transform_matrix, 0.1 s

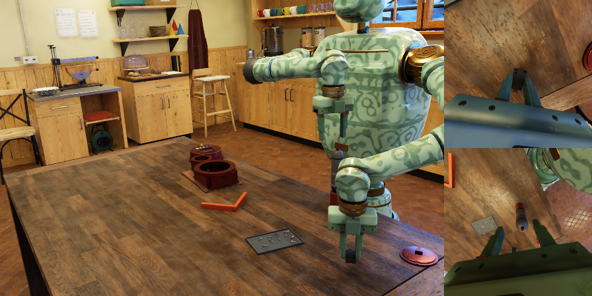R 298 91 279, -1 0 -100, -94 34 1, 60. L 485 327 50, -1 -1 -100, -70 72 0, 24. Base. Camera 1216 921 615, -51 -81 -29, -84 54 -6
right matrix: -0.340 -0.940 -0.007 0.298 -0.940 0.340 0.001 0.091 0.001 0.006 -1.000 0.279; gripper: 0.060
left matrix: -0.718 -0.696 -0.009 0.485 -0.696 0.718 -0.010 0.327 0.014 -0.001 -1.000 0.050; gripper: 0.024
base: 0.000 0.000 0.000

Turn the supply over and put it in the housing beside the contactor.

right matrix: -0.340 -0.940 -0.007 0.299 -0.940 0.340 0.001 0.089 0.002 0.006 -1.000 0.278
left matrix: -0.718 -0.696 -0.009 0.484 -0.696 0.718 -0.010 0.326 0.014 -0.001 -1.000 0.052; gripper: 0.000
